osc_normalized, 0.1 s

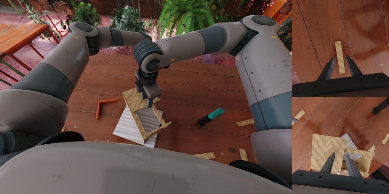R 366 43 196, 0 1 -100, -82 -58 0, 44. L 737 108 44, 0 0 -100, -99 13 0, 50. Base. Camera 125 11 630, 52 8 -85, 15 -99 0

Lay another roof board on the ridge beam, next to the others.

[0.000, 0.000, 0.000, 0.000, 0.000, 0.000, 0.31, 0.000, 0.000, -0.050, 0.000, 0.000, 0.000, 0.37, 0.000, 0.000, 0.000]
